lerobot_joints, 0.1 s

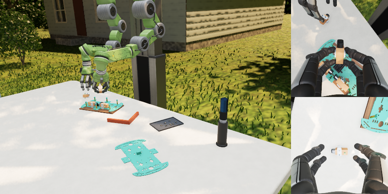R joints -18 -48 67 81 41 -117 25, 362 -102 75, 8 5 -100, 84 53 9, 76, tips 18 -46 147, 18 46 146, -18 46 147, -18 -46 146. L joints 4 -37 91 35 76 -128 15, 394 97 108, -18 -50 -84, -88 47 -9, 19, tips 18 18 146, 18 -17 146, -18 -14 146, -18 15 147. Torso joints 739. Base. Camera 1167 1359 550, -64 -70 -33, -73 69 -5
{"right_j1.pos": -17.6, "right_j2.pos": -47.6, "right_j3.pos": 67.5, "right_j4.pos": 80.7, "right_j5.pos": 40.6, "right_j6.pos": -117.2, "right_j7.pos": 24.7, "right_grip.pos": 61, "right_thumb_x.pos": 18.4, "right_thumb_y.pos": -46.2, "right_thumb_z.pos": 146.7, "right_index_x.pos": 18.4, "right_index_y.pos": 46.2, "right_index_z.pos": 146.5, "right_middle_x.pos": -18.4, "right_middle_y.pos": 46.1, "right_middle_z.pos": 146.5, "right_ring_x.pos": -18.4, "right_ring_y.pos": -45.5, "right_ring_z.pos": 146.4, "left_j1.pos": 4.2, "left_j2.pos": -36.8, "left_j3.pos": 91.0, "left_j4.pos": 35.0, "left_j5.pos": 75.6, "left_j6.pos": -127.6, "left_j7.pos": 14.7, "left_grip.pos": 15, "left_thumb_x.pos": 18.1, "left_thumb_y.pos": 18.3, "left_thumb_z.pos": 146.2, "left_index_x.pos": 18.4, "left_index_y.pos": -16.8, "left_index_z.pos": 146.3, "left_middle_x.pos": -18.4, "left_middle_y.pos": -14.5, "left_middle_z.pos": 146.4, "left_ring_x.pos": -18.4, "left_ring_y.pos": 15.1, "left_ring_z.pos": 146.6, "t1.pos": 738.8, "forward.pos": 0.0, "left.pos": 0.0, "turn_left.pos": 0.0}

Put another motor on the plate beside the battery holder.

{"right_j1.pos": -17.7, "right_j2.pos": -47.5, "right_j3.pos": 67.2, "right_j4.pos": 80.0, "right_j5.pos": 40.0, "right_j6.pos": -116.0, "right_j7.pos": 24.2, "right_grip.pos": 60, "right_thumb_x.pos": 18.4, "right_thumb_y.pos": -46.6, "right_thumb_z.pos": 146.7, "right_index_x.pos": 18.4, "right_index_y.pos": 46.5, "right_index_z.pos": 146.5, "right_middle_x.pos": -18.4, "right_middle_y.pos": 46.3, "right_middle_z.pos": 146.3, "right_ring_x.pos": -18.4, "right_ring_y.pos": -45.8, "right_ring_z.pos": 146.4, "left_j1.pos": 0.2, "left_j2.pos": -38.0, "left_j3.pos": 91.7, "left_j4.pos": 36.5, "left_j5.pos": 66.3, "left_j6.pos": -128.2, "left_j7.pos": 32.1, "left_grip.pos": 3, "left_thumb_x.pos": 18.1, "left_thumb_y.pos": 5.3, "left_thumb_z.pos": 141.1, "left_index_x.pos": 18.4, "left_index_y.pos": 3.8, "left_index_z.pos": 136.7, "left_middle_x.pos": -18.4, "left_middle_y.pos": -1.4, "left_middle_z.pos": 141.4, "left_ring_x.pos": -18.4, "left_ring_y.pos": 0.1, "left_ring_z.pos": 140.6, "t1.pos": 744.0, "forward.pos": 0.0, "left.pos": -0.1, "turn_left.pos": 0.0}
